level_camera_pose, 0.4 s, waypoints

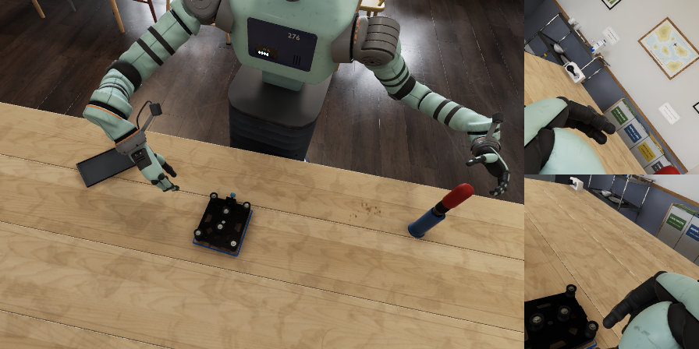R -163 617 374, 42 90 14, 32 0 -95, 14, tips 13 21 105, 13 58 106, 6 36 62. L 586 582 396, -83 -13 -54, -54 -10 84, 70, tips 13 2 105, 18 -81 105, 3 -80 106. Base. Camera 1554, 6 84 54, 100 -7 0
R459654343542590514532500405014t500500500i500500500m500500500 L646645349417487446446490584070t500500500i500500500m500500500 B500500500

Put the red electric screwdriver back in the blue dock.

done
